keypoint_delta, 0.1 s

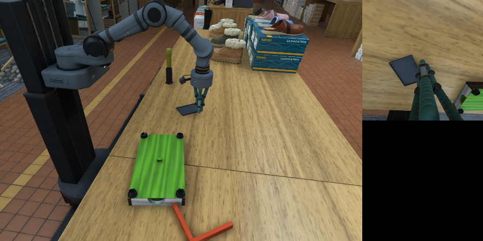R 100 579 936, 0 100 -1, 77 0 -63, 6. Base. Camera 610, 1 57 82, 100 -2 0

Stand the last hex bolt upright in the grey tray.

R501500502493500499505500502 B500500500
